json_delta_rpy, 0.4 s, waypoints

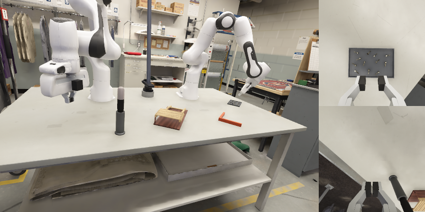R 577 -506 171, 0 1 -100, -80 60 1, 3. L 255 712 90, -36 -30 -88, -63 77 0, 22. Camera 1293 -425 406, -87 36 -33, 35 93 10

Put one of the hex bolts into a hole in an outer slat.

{"right": {"position": {"x": 0.2, "y": 0.4, "z": 0.0}, "rotation": {"roll": -0.2, "pitch": 0.0, "yaw": 0.1}, "grip": 0.08}, "left": {"position": {"x": -20.3, "y": -29.7, "z": -28.8}, "rotation": {"roll": -7.9, "pitch": 9.7, "yaw": -30.8}}}
